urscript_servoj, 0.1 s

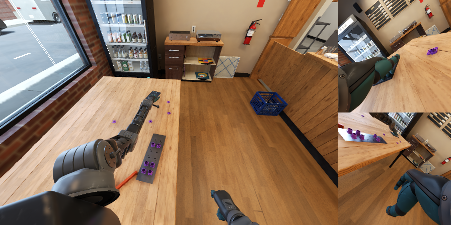R joints 77 27 -103 109 60 -41 16, 407 71 56, 4 -1 -100, 25 97 0, 33, tips 15 14 124, 15 80 125, 7 43 74, -10 40 66. L joints 7 36 52 53 1 -26 15, 345 917 -11, 16 38 -91, -37 -83 -41, 0, tips 65 -96 80, 23 -81 105, 5 -84 111, -13 -78 105. Torso joints 306. Base. Head 70 45. Camera 188 76 713, 24 66 -71, 94 -35 0
servoj([1.3449, 0.4696, -1.8000, 1.9045, 1.0556, -0.7095, 0.2780]) # right
rq_move(167) # right
set_thumb([0.015, 0.014, 0.124]) # right
set_index([0.015, 0.080, 0.125]) # right
set_middle([0.007, 0.043, 0.074]) # right
set_ring([-0.010, 0.040, 0.066]) # right
servoj([0.1304, 0.6213, 0.9079, 0.9241, 0.0221, -0.4542, 0.2631]) # left
rq_move(255) # left
set_thumb([0.065, -0.096, 0.080]) # left
set_index([0.023, -0.081, 0.105]) # left
set_middle([0.005, -0.084, 0.111]) # left
set_ring([-0.013, -0.078, 0.105]) # left
set_torso([0.306])
set_base([0.000, 0.000, 0.0000])
set_head([1.2183, 0.7893])

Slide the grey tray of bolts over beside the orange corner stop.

rq_move(166) # right
servoj([0.1270, 0.6209, 0.9078, 0.9321, 0.0271, -0.4668, 0.2618]) # left
set_thumb([0.064, -0.096, 0.079]) # left
set_middle([0.005, -0.084, 0.112]) # left
set_ring([-0.014, -0.079, 0.106]) # left
set_base([0.000, 0.000, 0.0003])
set_head([1.2167, 0.7896])
